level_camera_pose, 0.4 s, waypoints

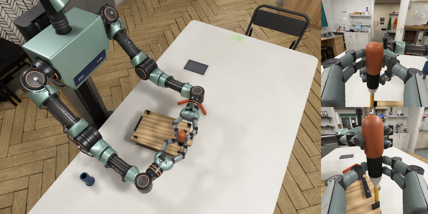R 43 880 394, 66 1 75, 75 -2 -66, 23, tips 0 -19 145, 12 20 146, -12 20 146. L 50 832 407, -37 -3 -93, -93 2 37, 28, tips 0 22 145, 12 -23 146, -12 -23 146. Base. Camera 1088, -4 83 56, 100 5 0
R511720349566501575575498434023t500500500i500500500m500500500 L512708352463497407407502537028t500500500i500500500m500500500 B500500500

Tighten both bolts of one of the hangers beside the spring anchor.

R511720349566501575575498434008t500530483i500472488m500474488 L513708352463497407407502537014t500468484i500526490m500524491 B500501500
